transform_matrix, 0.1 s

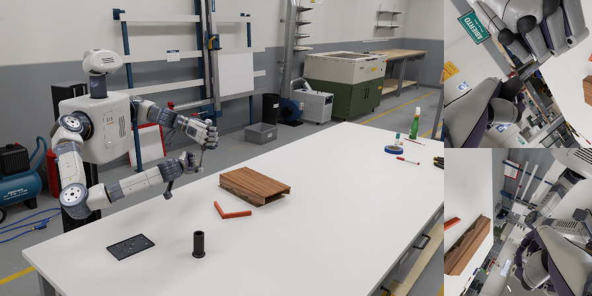R 564 -35 236, 58 78 -24, -80 60 0, 0, tips 18 40 106, 20 52 107, 7 44 67, -10 41 60, -21 40 54. L 610 26 344, 62 75 -24, -73 66 20, 0, tips 35 -64 103, 20 -38 68, 5 -36 68, -9 -30 67, -21 -28 66. Base. Camera 1168 -1323 815, -35 88 -33, 92 38 3
right matrix: -0.146 -0.802 0.580 0.564 -0.190 0.598 0.779 -0.035 -0.971 0.003 -0.239 0.236; gripper: 0.000; thumb: 0.018 0.040 0.106; index: 0.020 0.052 0.107; middle: 0.007 0.044 0.067; ring: -0.010 0.041 0.060; little: -0.021 0.040 0.054
left matrix: -0.308 -0.725 0.615 0.610 -0.045 0.657 0.752 0.026 -0.950 0.204 -0.235 0.344; gripper: 0.000; thumb: 0.035 -0.064 0.103; index: 0.020 -0.038 0.068; middle: 0.005 -0.036 0.068; ring: -0.009 -0.030 0.067; little: -0.021 -0.028 0.066
base: 0.000 0.000 0.000

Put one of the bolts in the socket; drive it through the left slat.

right matrix: -0.145 -0.802 0.580 0.564 -0.190 0.598 0.779 -0.034 -0.971 0.003 -0.239 0.235; thumb: 0.018 0.042 0.105; index: 0.020 0.052 0.108; middle: 0.007 0.044 0.069; ring: -0.010 0.041 0.061; little: -0.021 0.040 0.055
left matrix: -0.312 -0.726 0.613 0.609 -0.056 0.658 0.751 0.025 -0.949 0.200 -0.246 0.345; thumb: 0.034 -0.066 0.102; index: 0.020 -0.044 0.057; middle: 0.005 -0.043 0.058; ring: -0.010 -0.040 0.050; little: -0.022 -0.041 0.048
